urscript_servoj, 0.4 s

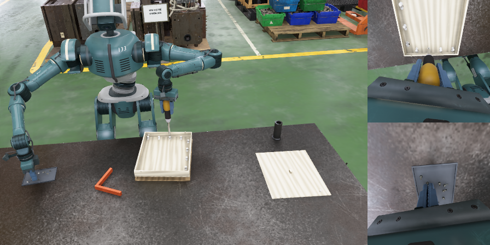R joints 65 48 -84 65 -100 71 92, 527 -382 15, 0 -1 -100, -96 -27 0, 2. L joints 78 72 -78 134 -92 93 39, 325 265 202, 0 0 -100, -38 -93 0, 36. Torso joints 400. Base. Camera 1708 281 1035, -84 4 -55, 7 100 -4
servoj([1.1303, 0.8426, -1.4641, 1.1337, -1.7503, 1.2471, 1.6062]) # right
rq_move(251) # right
servoj([1.3567, 1.2531, -1.3538, 2.3324, -1.6136, 1.6310, 0.6823]) # left
rq_move(171) # left
set_torso([0.400])
set_base([0.000, 0.000, 0.0000])

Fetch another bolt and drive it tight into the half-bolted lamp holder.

servoj([1.1464, 0.9006, -1.4357, 1.2435, -1.7134, 1.2543, 1.5147]) # right
rq_move(255) # right
servoj([1.4168, 1.2189, -1.3023, 2.3210, -1.5293, 1.7023, 0.7091]) # left
rq_move(255) # left
